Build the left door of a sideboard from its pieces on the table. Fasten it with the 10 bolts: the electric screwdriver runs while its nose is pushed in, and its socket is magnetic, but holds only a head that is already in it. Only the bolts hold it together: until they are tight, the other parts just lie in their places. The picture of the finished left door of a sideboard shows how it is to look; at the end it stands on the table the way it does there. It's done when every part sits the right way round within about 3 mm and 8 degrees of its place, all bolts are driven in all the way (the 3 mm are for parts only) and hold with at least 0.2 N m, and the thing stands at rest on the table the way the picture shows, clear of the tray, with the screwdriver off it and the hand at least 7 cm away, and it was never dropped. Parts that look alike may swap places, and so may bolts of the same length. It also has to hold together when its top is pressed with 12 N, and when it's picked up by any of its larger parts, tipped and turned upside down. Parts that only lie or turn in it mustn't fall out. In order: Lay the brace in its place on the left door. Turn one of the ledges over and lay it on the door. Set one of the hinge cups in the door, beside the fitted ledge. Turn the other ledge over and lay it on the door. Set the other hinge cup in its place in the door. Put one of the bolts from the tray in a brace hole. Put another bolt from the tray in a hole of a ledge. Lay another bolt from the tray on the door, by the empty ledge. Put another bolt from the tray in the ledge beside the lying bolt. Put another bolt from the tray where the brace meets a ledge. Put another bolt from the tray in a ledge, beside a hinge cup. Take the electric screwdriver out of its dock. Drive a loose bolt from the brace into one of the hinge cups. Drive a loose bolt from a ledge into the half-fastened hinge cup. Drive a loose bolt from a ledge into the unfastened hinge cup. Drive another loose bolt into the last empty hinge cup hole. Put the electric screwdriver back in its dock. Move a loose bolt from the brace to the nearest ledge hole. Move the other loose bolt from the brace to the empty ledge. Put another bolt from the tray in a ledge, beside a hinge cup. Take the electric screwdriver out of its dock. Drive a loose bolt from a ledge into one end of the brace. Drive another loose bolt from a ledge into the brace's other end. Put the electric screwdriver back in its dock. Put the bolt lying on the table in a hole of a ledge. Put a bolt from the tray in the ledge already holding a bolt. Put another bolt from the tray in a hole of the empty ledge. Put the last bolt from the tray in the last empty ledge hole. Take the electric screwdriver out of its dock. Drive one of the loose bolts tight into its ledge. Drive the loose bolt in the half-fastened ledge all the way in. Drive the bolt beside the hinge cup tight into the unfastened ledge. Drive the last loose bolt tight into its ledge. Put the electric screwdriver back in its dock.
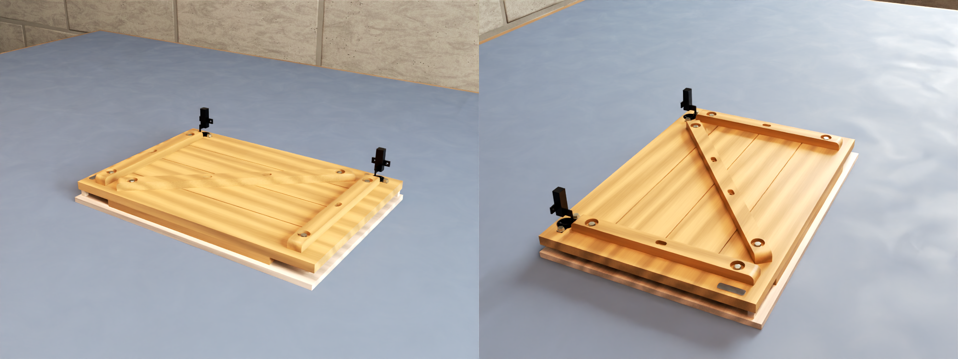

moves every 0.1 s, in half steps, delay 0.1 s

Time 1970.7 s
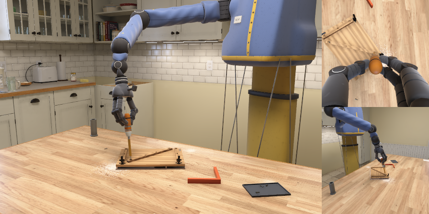C511 R461576578514594468436484425017t500476675i515519677m485512676e472449702

R505500497
R506502499i500477490
hold
R503496500
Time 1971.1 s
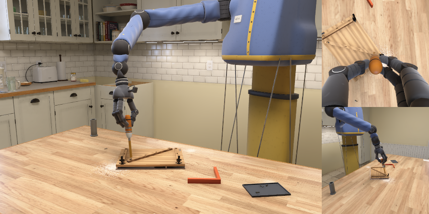C511 R462578577514594468436484425017t500476675i515519677m485512676e472449701

hold
hold
hold
hold
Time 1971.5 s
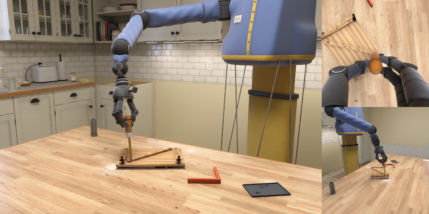C511 R462578577514594468436484425017t500476675i515519677m485512676e472449701

hold
hold
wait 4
Rm500494497
hold
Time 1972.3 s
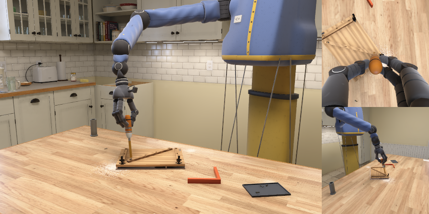C511 R462578577514594468436484425017t500476675i515519677m485512676e472449701

hold
hold
hold
hold
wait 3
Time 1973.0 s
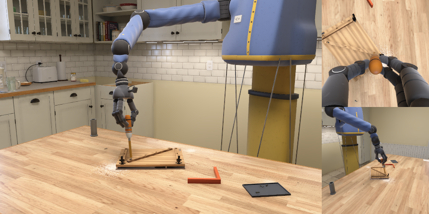C511 R462578577514594468436484425017t500476675i515519677m485512676e472449701

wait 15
R503496503
hold
R502496501
R502496501
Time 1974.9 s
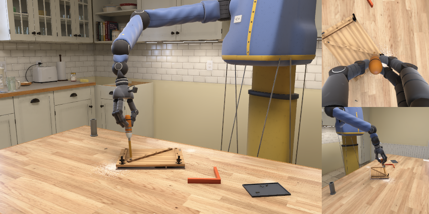C511 R462578578514594468436484425017t500476675i515519677m485512676e472449702

R502496501
R502496501
R500496503
hold
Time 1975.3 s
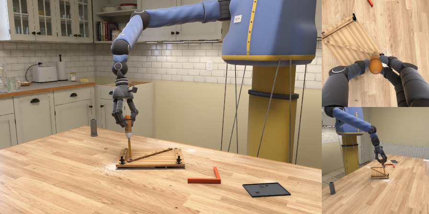C511 R461578578514594468436484425017t500476675i515519677m485512676e472449702

R502496501
R502496501
R500496503
hold
R500496503
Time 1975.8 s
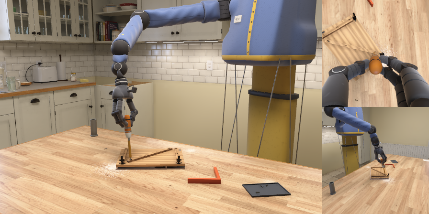C511 R461578578514594468436484425017t500476675i515519677m485512676e472449702

hold
R502496501502500501500
R504496498503500503500
R505494494506500502500
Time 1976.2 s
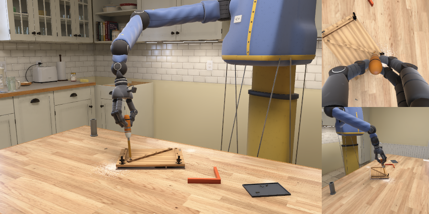C511 R460578579514594468436484425017t500476675i515519677m485512676e472449702

R506494489506500502500
R507494488507500504500
R509494489507500503500
R509492489507500503500
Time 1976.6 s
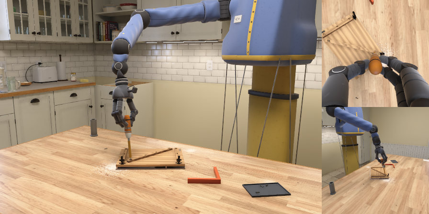C511 R461578577512595472437486424017t500476675i515519677m485512676e473448697

R509494489507500503500
R506494489507500503500
R506496489509500502500
R509496489507500501500
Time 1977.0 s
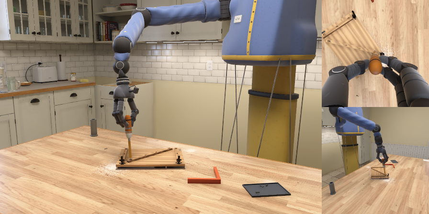C511 R462577575510597477437488423017t500476675i515519677m485512676e475447691

R507496488506500502500
R509496489507500503500
R509496489507500503500
R507494488507500503500
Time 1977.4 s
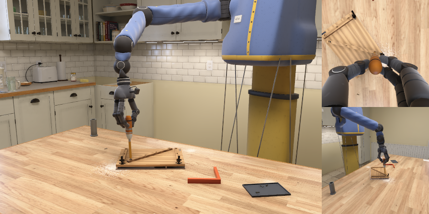C511 R463578573509598482437492423017t500476675i515519677m485512676e477446685

R507494488507500503500
R507496488507500503500
R507498488507500503500
R506496489507500503500
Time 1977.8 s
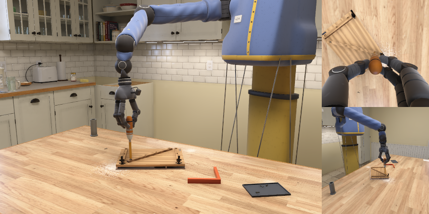C511 R464578570507599487437494422017t500476675i515519677m485512676e480445678

R506496489506500502500
R506498489506500502500
hold
R505498497
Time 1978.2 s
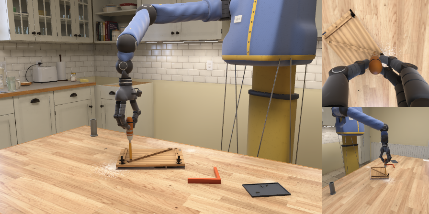C511 R464578568506600492437497422017t500476675i515519677m485512676e483445671

R503500500
R503502500
Rm500495498
R503496500
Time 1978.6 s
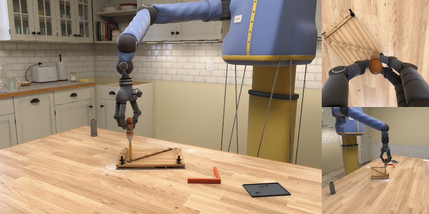C511 R465578568505600492437497422017t500476675i515519677m485512676e484446670

hold
hold
hold
hold
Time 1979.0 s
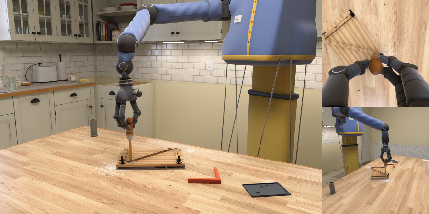C511 R464578568505600492437497422017t500476675i515519677m485512676e484446670

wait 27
R503498500
R506500499
R506502499
hold
R502504501
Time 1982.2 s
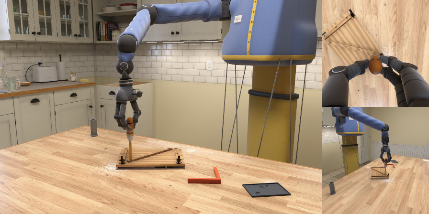C511 R465578567505600492437497422017t500476675i515519677m485512676e484446670

hold
R503504500
R503504500
hold
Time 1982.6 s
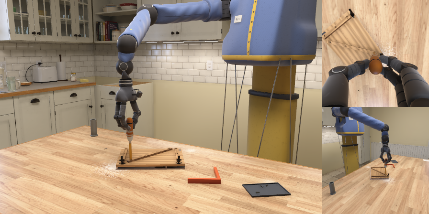C511 R465579567505600492437497422017t500476675i515519677m485512676e484446670

hold
R502504501
hold
R504504501
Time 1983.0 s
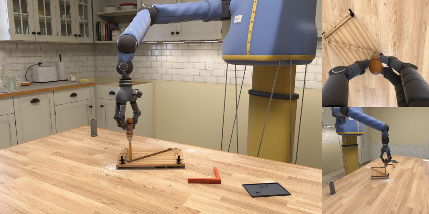C511 R464579567505600492437497422017t500476675i515519677m485512676e484446670

hold
hold
R503504500
hold
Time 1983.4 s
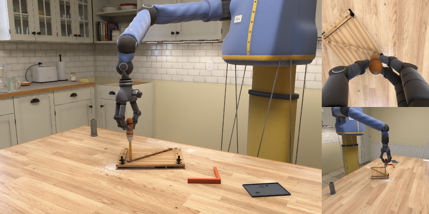C511 R464579567505600492437497422017t500476675i515519677m485512676e484446670

R502504501
hold
hold
hold
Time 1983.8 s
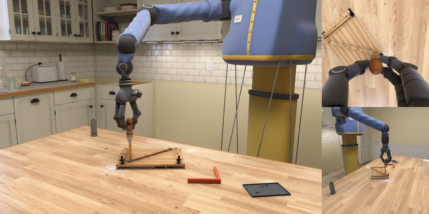C511 R464579567505600492437497422017t500476675i515519677m485512676e484446670

hold
hold
hold
R504504501
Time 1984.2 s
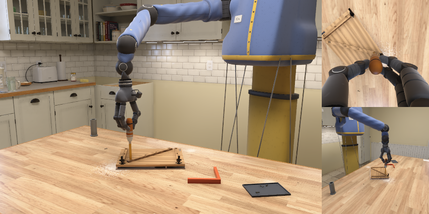C511 R464579567505600492437497422017t500476675i515519677m485512676e484446670

hold
hold
hold
hold
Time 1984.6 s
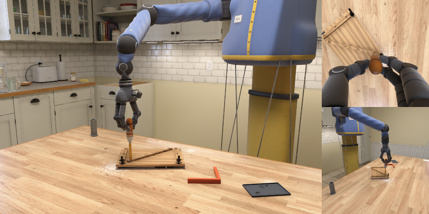C511 R464579567505600492437497422017t500476675i515519677m485512676e484447670

hold
hold
R504504501
hold
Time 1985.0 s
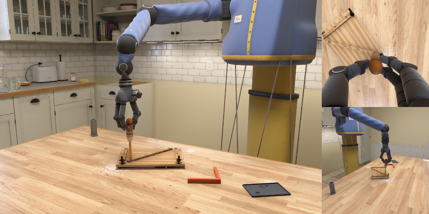C511 R464579567505600492437497422017t500476675i515519677m485512676e484447670

hold
R503504500
hold
hold
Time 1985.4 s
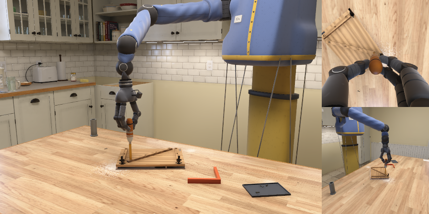C511 R464579567505600492437497422017t500476675i515519677m485512676e484447670

R504504501
hold
R504504501
hold
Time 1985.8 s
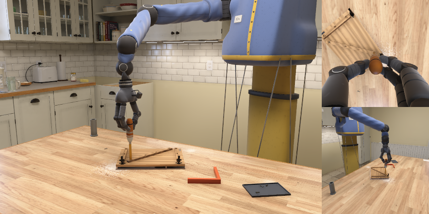C511 R464580567505600492437497422017t500476675i515519677m485512676e484447670

hold
hold
hold
hold
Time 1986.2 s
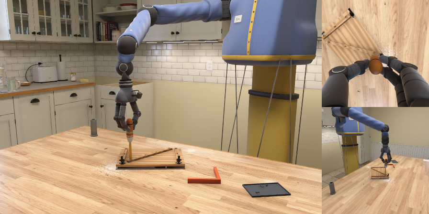C511 R464580567505600492437497422017t500476675i515519677m485512676e484447670

R504504501
hold
R504506501
hold
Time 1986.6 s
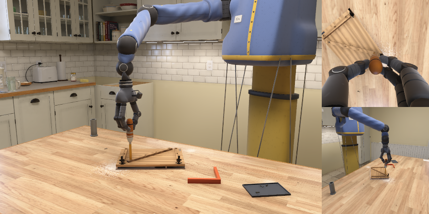C511 R465580567505600492437497422017t500476675i515519677m485512676e484447670

hold
hold
hold
hold
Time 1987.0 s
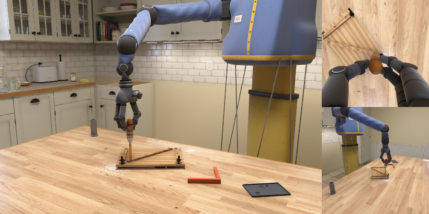C511 R465580567505600492437497422017t500476675i515519677m485512676e484447670

hold
hold
hold
hold
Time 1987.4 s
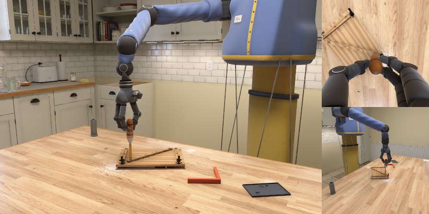C511 R465580567505600492437497422017t500476675i515519677m485512676e484447670

R503504500m500494498
Ri500476489
hold
hold
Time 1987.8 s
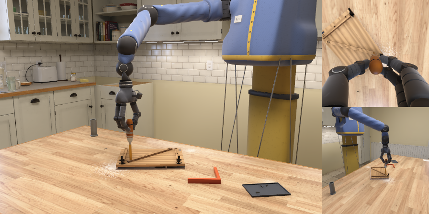C511 R464580567505600492438497422017t500476675i515519677m485512676e484447669

hold
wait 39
R504502501500496500500
R504500501500490500500
R504500501500486500500
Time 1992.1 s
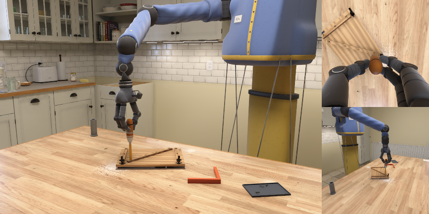C511 R465580567505600492438497421017t500476675i515519677m485512676e484447669

R502498501500484500500
R500496500500488500500
hold
R503496500502500501500
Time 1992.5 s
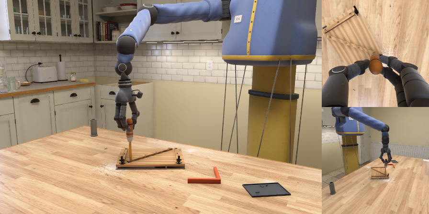C511 R464580567507600493446497416017t500476675i515519677m485512676e485446669

R503494503502506501500
R504494501499514502500
R503492500499518502500
R503492500500512500500
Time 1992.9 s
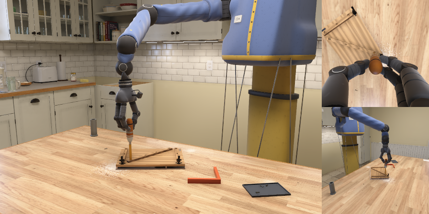C511 R464579567506600493442497418017t500476675i515519677m485512676e484446670

R505492497500502500500
R505492497500492500500
R506492499500488500500
R504494501500492500500
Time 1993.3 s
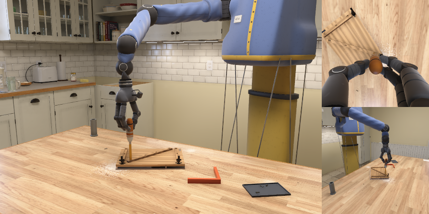C511 R465579567506600493441497419017t500476675i515519677m485512676e484447670

R503496503500500500500
R502496501500506500500e503502493
R502494501500506500500
R501494498500504500500
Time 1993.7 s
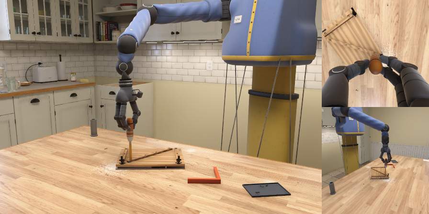C511 R465579567506600493441497419017t500476675i515519677m485512676e484446670

hold
hold
hold
hold
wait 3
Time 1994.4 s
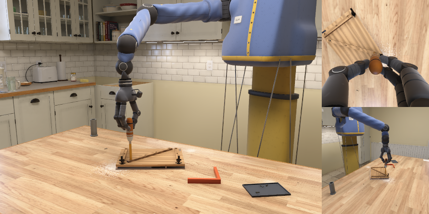C511 R464579567506600493440497420017t500476675i515519677m485512676e484446670

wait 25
Rt500519492
hold
R504494501
R504484501
R502472501
R499466504
R498470506
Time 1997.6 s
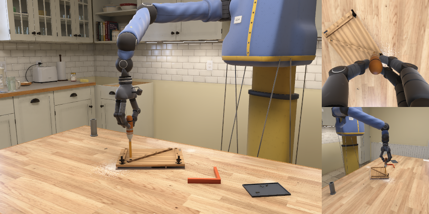C511 R464576567506600493440497420017t500476675i515519677m485512676e484444670

R499480504
hold
hold
R504496498
